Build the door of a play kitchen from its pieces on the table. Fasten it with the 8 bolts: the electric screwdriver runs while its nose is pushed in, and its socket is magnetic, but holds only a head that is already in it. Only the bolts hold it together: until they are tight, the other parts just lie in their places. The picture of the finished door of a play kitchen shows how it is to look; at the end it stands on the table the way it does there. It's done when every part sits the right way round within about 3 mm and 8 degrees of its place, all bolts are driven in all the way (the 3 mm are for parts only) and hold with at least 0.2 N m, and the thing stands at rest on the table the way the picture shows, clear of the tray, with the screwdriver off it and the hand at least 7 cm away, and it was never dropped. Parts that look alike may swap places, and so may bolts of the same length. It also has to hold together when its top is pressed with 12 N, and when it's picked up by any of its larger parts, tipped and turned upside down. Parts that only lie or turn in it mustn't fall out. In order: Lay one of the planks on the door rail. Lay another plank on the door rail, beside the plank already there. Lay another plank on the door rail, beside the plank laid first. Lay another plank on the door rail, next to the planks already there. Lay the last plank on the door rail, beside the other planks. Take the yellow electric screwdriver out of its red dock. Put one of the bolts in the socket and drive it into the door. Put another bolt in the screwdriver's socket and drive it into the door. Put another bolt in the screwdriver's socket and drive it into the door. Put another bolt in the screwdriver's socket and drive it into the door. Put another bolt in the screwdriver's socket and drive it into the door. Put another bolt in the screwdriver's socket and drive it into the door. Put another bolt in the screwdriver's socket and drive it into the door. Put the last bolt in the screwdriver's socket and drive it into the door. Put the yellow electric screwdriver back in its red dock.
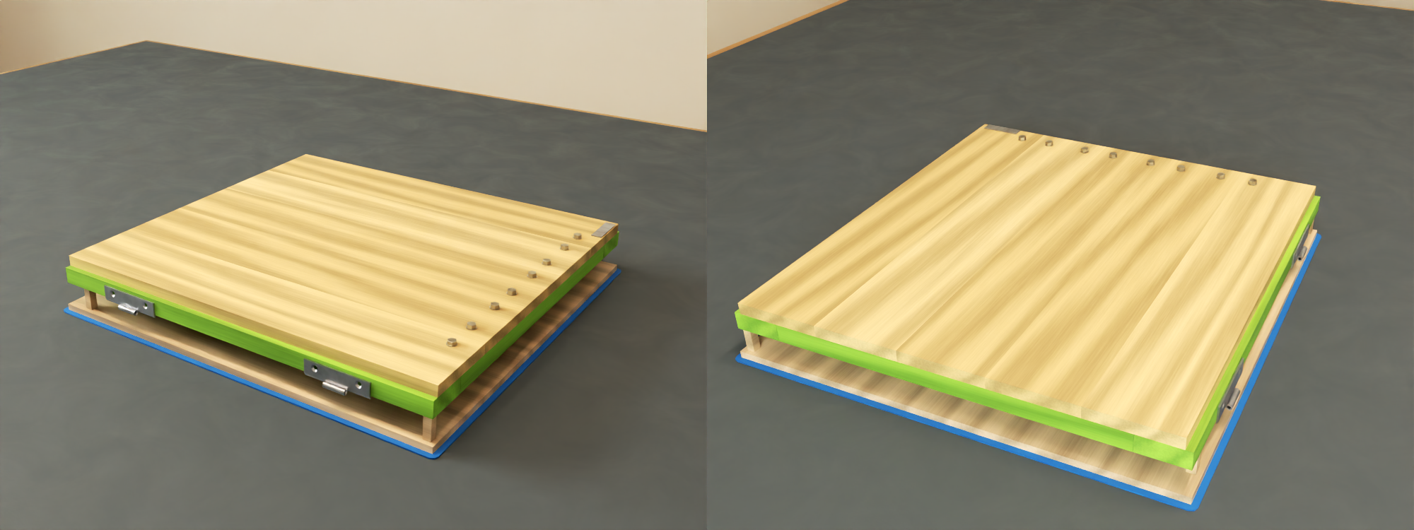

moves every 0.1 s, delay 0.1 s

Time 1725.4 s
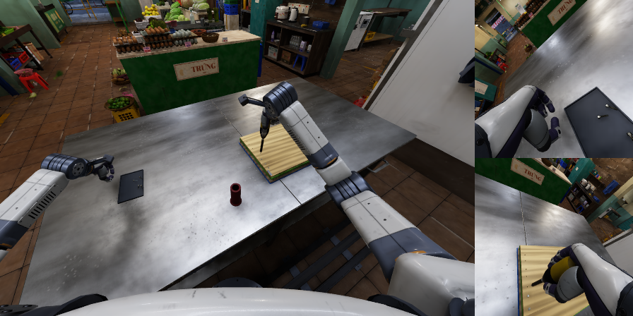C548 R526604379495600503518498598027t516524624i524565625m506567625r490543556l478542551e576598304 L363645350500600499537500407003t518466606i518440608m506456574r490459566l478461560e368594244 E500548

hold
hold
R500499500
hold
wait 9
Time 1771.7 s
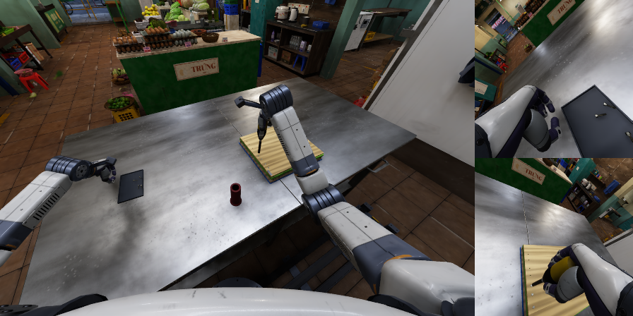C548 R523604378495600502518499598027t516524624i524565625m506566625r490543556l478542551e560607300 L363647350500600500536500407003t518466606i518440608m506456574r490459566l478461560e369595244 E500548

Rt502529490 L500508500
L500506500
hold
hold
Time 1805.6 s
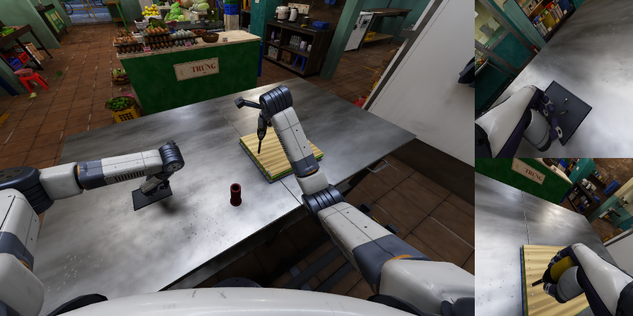C548 R523605378495600502518499598027t516524624i523565626m506566625r490543556l478542551e560608300 L418645334498600500599502516003t518466606i518440608m507456574r490459566l478461560e382575290 E500548

hold
hold
hold
hold
hold
hold
hold
hold
hold
hold
hold
hold
hold
hold
hold
hold
Rt502529490
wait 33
Rm500488495
hold
hold
hold
hold
hold
hold
hold
hold
hold
hold
hold
hold
hold
hold
hold
Ri498487495
hold
hold
hold
hold
hold
hold
hold
hold
hold
hold
hold
Rm499487495
hold
hold
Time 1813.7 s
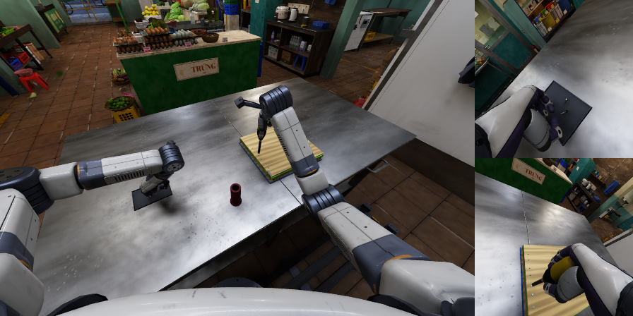C548 R523605378495600502518499598027t516524624i524565625m506566625r490543556l478542551e560608300 L418645334498600500599502516003t518466606i518440608m507456574r490459566l478461560e382575290 E500548

hold
L497501501500497500500
L494503504499493501500
L491504506499489501500
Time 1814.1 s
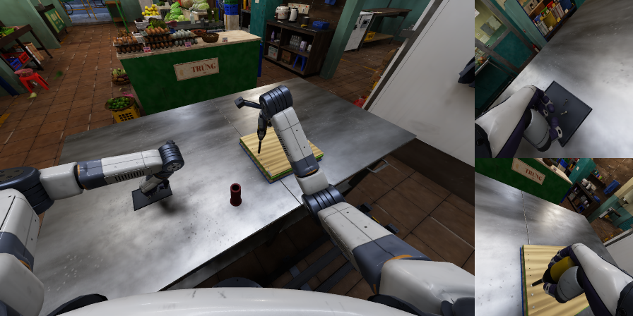C548 R523605378495600502518499598027t516524624i523565625m505566625r490543556l478542551e560608300 L417645335498600499598502520003t518466606i518440608m507456574r490459566l478461560e382576290 E500548

L491504506499488502500
L490504506499488502500
Ri499487496 L490504506500488502500e504500505
L490504506500490502500
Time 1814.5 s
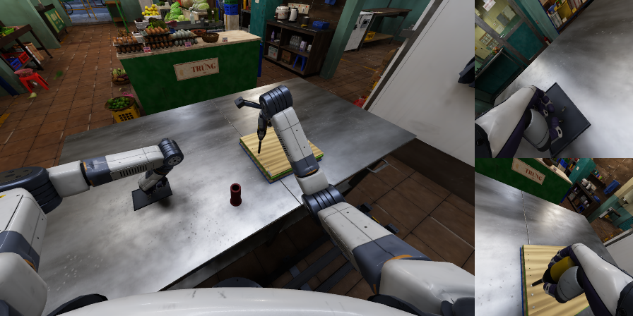C548 R523605378495600502518499598027t516524624i524565625m505566625r490543556l478542551e560607300 L413647337496600497593505537003t518466606i518440608m507456574r490459566l478461560e384577292 E500548

L491504506500491501500
L494505503499493501500
L498506501
L500504501
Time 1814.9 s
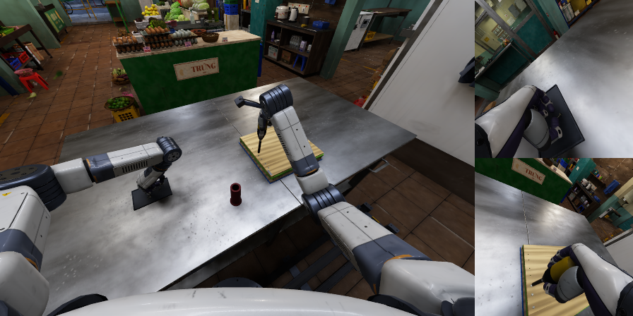C548 R523604378495600502518499598027t516524624i525565625m506566625r490543556l478542551e560607300 L410649339495600496589507546003t518466606i518440608m507456574r490459566l478461560e386577293 E500548

hold
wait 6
Ri497487496 L500500499
L500501499
L500502499
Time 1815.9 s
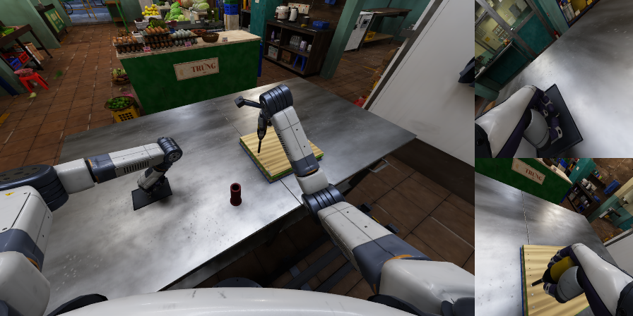C548 R523604378495600502518499598027t516524624i524565625m506566625r490543556l478542551e560607300 L410649339494600496589507546003t518466606i518440608m507456574r490459566l478461560e386578293 E500548

L500503500
L501503500
L501503499
L501504499501500500500
